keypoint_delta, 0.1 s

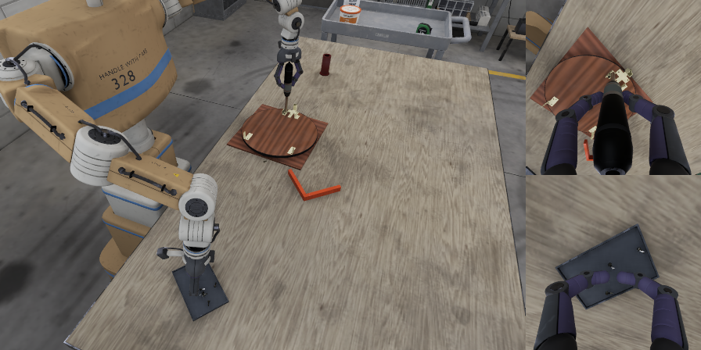R -163 798 409, -14 99 0, -2 0 100, 9, tips 0 -13 130, 0 12 131. L 101 671 1148, 2 100 -1, 92 -1 40, 23, tips 0 19 145, 0 -21 146. Base. Camera 824, 1 71 70, 100 -1 0

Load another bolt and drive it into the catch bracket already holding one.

R500500500500500496500500505t500499500i500500500 L499502501487501493514500505t500477489i500535482
